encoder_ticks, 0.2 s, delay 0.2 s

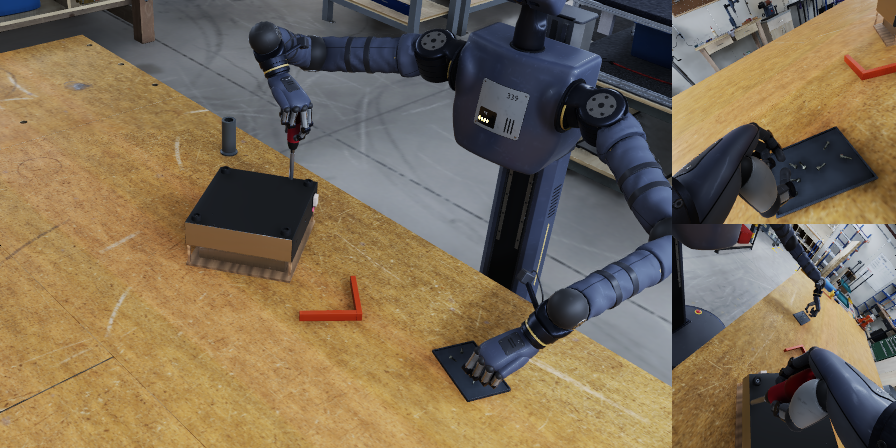R joints 60 67 -37 98 112 -97 -53, 458 -330 243, 1 -4 -100, 7 100 -4, 21, tips 14 27 124, 23 62 125, 6 63 125, -10 43 56, -22 42 51. L joints 52 56 -57 76 94 -51 -12, 604 328 30, -11 -26 -96, -92 39 0, 3, tips 18 -34 106, 18 -60 108, 6 -43 74, -10 -40 66, -21 -39 60. Torso joints 622. Base. Camera 1741 876 1152, -64 -53 -55, -67 74 6
2736,2807,1628,3163,3320,946,1442,21,14,27,124,23,62,125,6,63,125,-10,43,56,-22,42,51,2634,2687,1399,2910,3115,1471,1909,3,18,-34,106,18,-60,108,6,-43,74,-10,-40,66,-21,-39,60,622,0,0,2048

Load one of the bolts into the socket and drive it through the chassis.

2740,2806,1630,3162,3323,942,1445,5,20,63,108,21,44,118,5,49,119,-10,42,56,-21,41,52,2634,2687,1399,2911,3115,1471,1909,3,18,-35,107,18,-60,108,6,-44,73,-10,-40,66,-21,-39,59,622,0,0,2048
